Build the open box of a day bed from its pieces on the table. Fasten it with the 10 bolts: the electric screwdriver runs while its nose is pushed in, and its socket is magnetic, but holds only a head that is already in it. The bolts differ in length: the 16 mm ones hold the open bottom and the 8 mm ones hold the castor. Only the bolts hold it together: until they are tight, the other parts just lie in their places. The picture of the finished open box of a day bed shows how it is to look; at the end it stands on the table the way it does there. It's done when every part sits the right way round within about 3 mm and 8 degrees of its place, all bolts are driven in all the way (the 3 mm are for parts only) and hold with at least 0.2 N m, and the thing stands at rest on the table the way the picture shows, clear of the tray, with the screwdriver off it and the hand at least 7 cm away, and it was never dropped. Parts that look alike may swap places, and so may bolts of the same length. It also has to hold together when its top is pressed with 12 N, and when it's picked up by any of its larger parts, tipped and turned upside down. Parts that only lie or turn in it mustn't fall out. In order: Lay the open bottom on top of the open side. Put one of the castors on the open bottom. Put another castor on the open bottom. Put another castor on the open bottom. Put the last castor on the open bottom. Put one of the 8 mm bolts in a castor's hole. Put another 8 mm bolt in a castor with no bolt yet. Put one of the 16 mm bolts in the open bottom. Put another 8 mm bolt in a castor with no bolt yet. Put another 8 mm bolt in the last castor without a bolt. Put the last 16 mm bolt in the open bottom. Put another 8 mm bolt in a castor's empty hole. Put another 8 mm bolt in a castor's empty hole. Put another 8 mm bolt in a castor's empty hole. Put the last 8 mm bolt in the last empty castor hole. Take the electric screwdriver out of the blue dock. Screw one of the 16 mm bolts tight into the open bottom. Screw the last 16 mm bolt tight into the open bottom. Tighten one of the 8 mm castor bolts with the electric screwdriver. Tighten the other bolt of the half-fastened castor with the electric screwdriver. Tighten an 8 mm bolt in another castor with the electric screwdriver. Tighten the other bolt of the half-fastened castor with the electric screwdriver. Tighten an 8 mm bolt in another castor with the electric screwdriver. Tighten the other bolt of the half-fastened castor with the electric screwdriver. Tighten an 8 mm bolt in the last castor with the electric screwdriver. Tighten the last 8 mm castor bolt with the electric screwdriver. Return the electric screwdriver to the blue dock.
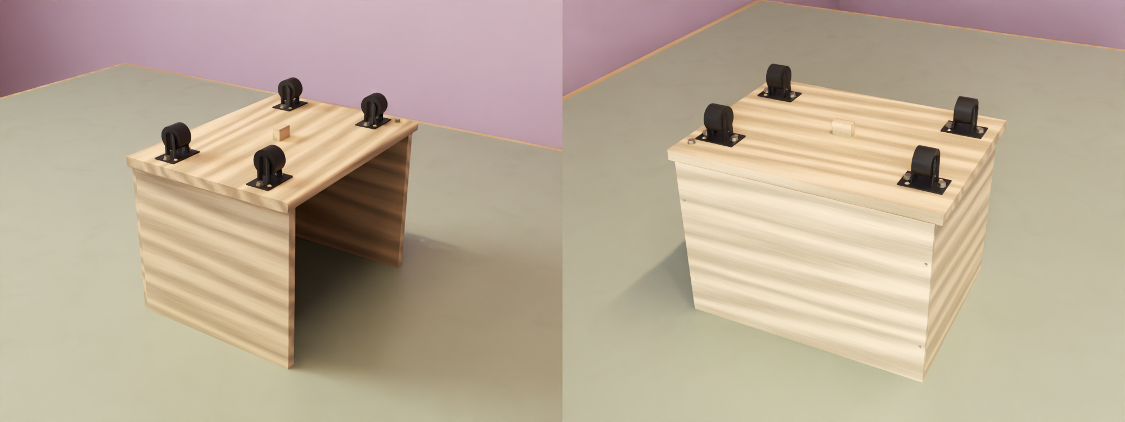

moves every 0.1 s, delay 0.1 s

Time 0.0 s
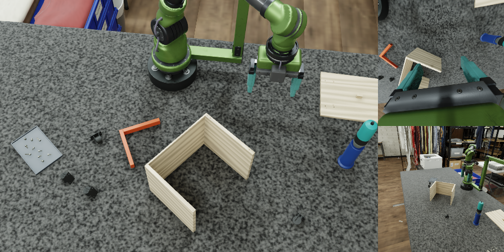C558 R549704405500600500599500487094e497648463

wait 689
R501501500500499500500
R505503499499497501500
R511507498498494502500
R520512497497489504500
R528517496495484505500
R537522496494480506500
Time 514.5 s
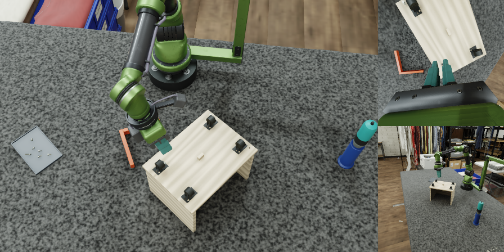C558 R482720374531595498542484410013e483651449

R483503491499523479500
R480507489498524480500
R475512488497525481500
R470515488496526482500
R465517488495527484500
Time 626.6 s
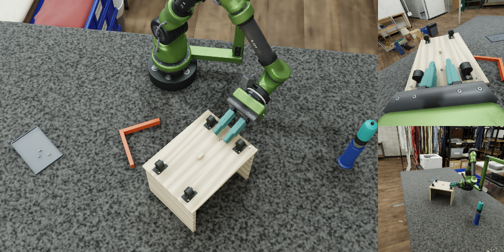C558 R517730386433530432429500571026e511656452

R500500500
hold
hold
hold
hold
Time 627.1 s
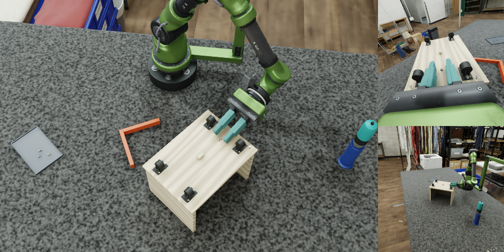C558 R518729386432527432429500571026e512656452

hold
hold
hold
hold
hold
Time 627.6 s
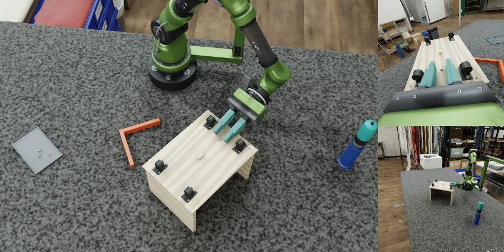C558 R518729386432527432429500571026e512656452

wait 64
R500500500500500500484
R500501500
R500502499
R500502499500499500500
hold
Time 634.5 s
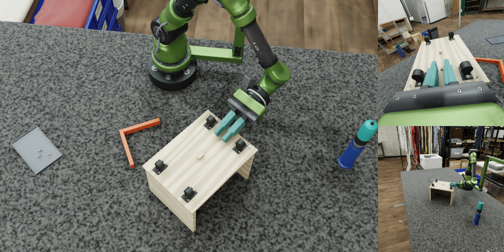C558 R518730386432527432429500570011e512656452

hold
R501500500
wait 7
R500500500500500500490
hold
hold
hold
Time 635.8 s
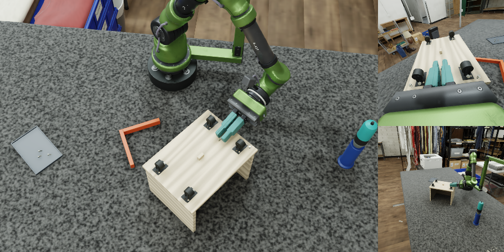C558 R518730386433527431429500570010e512656452

hold
hold
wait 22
R499497500
R498494500501501500500
R496491500505503499500
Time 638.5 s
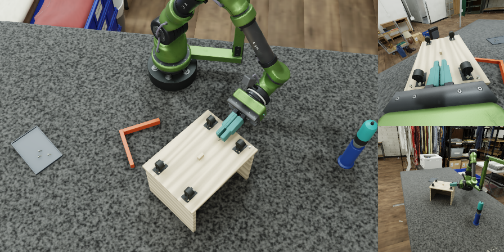C558 R517729386433528431429500570006e512656452

R492488501509506498500
R489486502514509496500
R487486503519510494500
R487489503523511491500
R489492503524511488500
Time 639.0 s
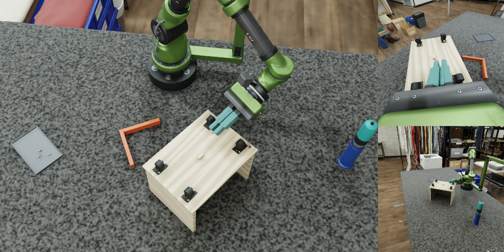C558 R512723387427548451438486578006e505652455

R495495502524510485500
R502497500522507481500
R507499497520504478500
R512500493518502476500
R517500488514501474500
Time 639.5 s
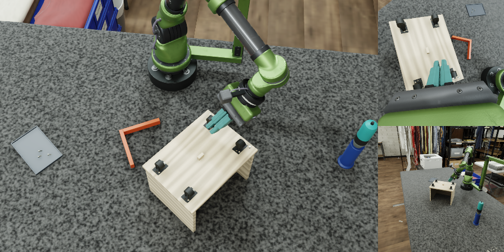C558 R512721387446583487442473577006e498651453

R520501485511499473500
R521503482507497473500
R519506480503497475500
R516510482501498480500
R512514488500498486500
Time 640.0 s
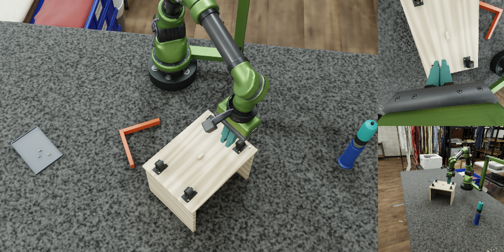C558 R522722377490599500431493572006e493653446

R507515494499499492500
R504513498
R502510500500500499500
R500506501
hold
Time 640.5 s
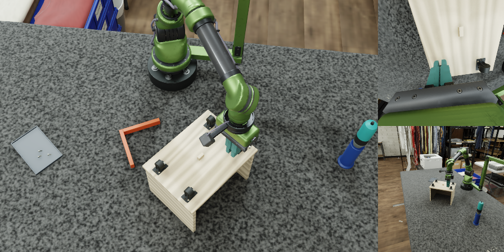C558 R525729375500600500429500571006e491654443

hold
R500500500
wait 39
R501502501
R503505503
R503506503500500499500
R501504501
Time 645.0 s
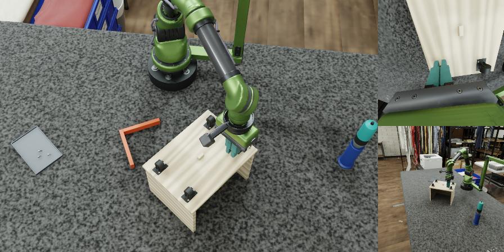C558 R526730376500600500429500571006e491654443

R500503500
R500503500
R500503500
R500502500
R500502500
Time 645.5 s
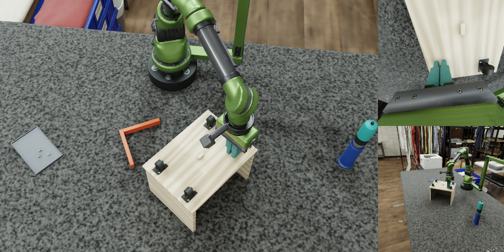C558 R526732376501600500429501571006e491654443

hold
hold
hold
hold
hold
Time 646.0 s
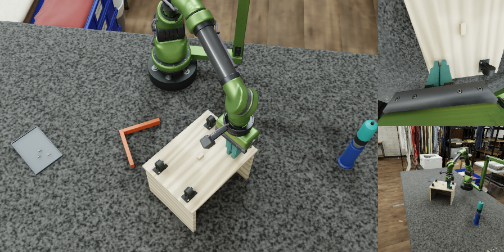C558 R526733376501600500429501571006e491654443

hold
hold
hold
hold
hold
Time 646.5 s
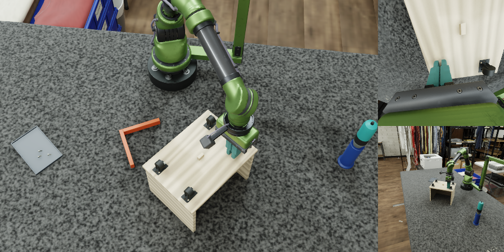C558 R526733376501600500429501571006e491654443

hold
hold
R500501500500500500515
R500501500500500500507
hold
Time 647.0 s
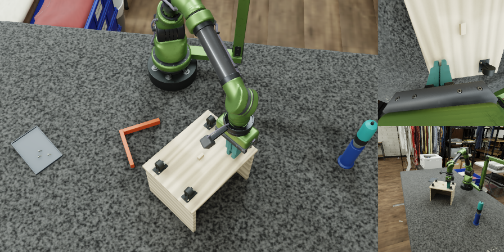C558 R526733376501600500429501571006e491654443

hold
hold
hold
hold
hold
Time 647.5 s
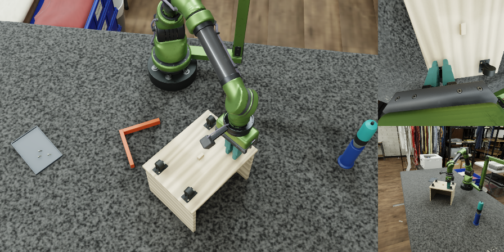C558 R526733376501600500429501571013e491654443

hold
hold
hold
hold
hold
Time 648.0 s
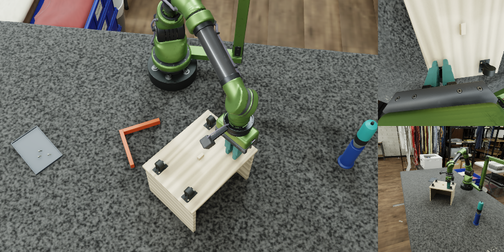C558 R526733376501600500429501571013e491654443

hold
hold
hold
hold
hold
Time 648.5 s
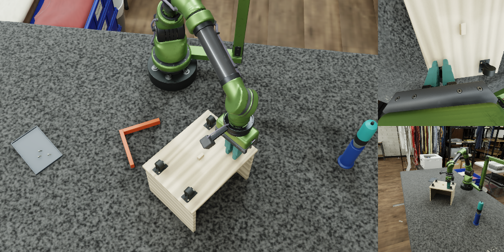C558 R526733376501600500429501571013e491654443

hold
hold
hold
hold
hold
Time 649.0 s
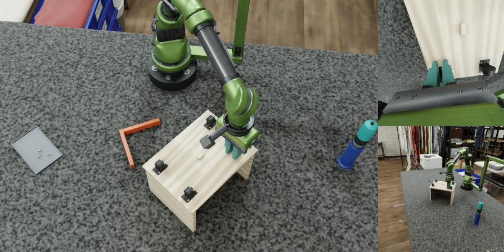C558 R526733376501600500429501571013e491654443

hold
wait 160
R500498500
R499496500
R498491499
R497485497501501500500
